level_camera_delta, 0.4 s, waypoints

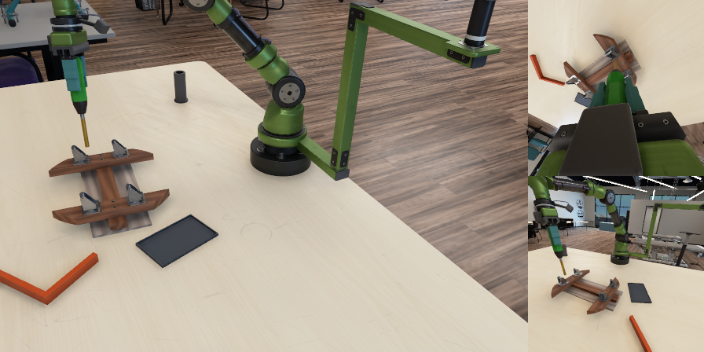R -433 442 1084, 5 98 -19, 3 19 98, 34. Camera 674, 2 54 84, 100 -3 0

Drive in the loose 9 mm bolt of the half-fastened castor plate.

R511511452520500506466
